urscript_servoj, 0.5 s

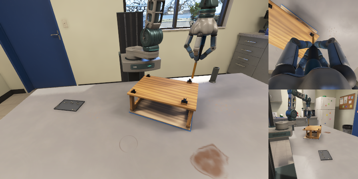R joints -35 7 2 107 1 71 -19, 485 249 281, 1 0 -100, 70 72 0, 19, tips 0 -19 155, 19 0 155, 0 19 155, -19 0 155. Torso joints 589. Base. Camera 1024 -125 448, -86 10 -51, 14 99 -4
servoj([-0.6174, 0.1250, 0.0314, 1.8713, 0.0109, 1.2363, -0.3235])
rq_move(225)
set_thumb([0.000, -0.019, 0.155])
set_index([0.019, 0.000, 0.155])
set_middle([0.000, 0.019, 0.155])
set_ring([-0.019, 0.000, 0.155])
set_torso([0.589])
set_base([0.000, 0.000, 0.0000])

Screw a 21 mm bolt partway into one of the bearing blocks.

servoj([-0.6167, 0.1240, 0.0249, 1.8580, 0.0103, 1.2564, -0.3212])
rq_move(249)
set_thumb([0.000, 0.002, 0.142])
set_index([-0.013, 0.000, 0.132])
set_middle([0.000, -0.014, 0.132])
set_ring([0.014, 0.000, 0.132])
